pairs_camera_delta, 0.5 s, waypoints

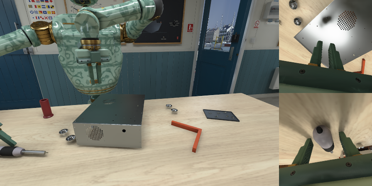R -486 204 462, 66 72 23, 6 -35 93, 60. L -173 -48 520, 1 94 35, 83 -20 52, 16. Base. Camera 364, -1 -94 -35

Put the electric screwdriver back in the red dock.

R: position x=+0 y=-1 z=+0 rotation rx=+0.3 ry=+0.1 rz=-0.2 grip=-60 | L: position x=+0 y=+0 z=+0 rotation rx=-0.1 ry=+0.0 rz=+0.0 | base forward=+0 left=+0 turn_left=+0.0
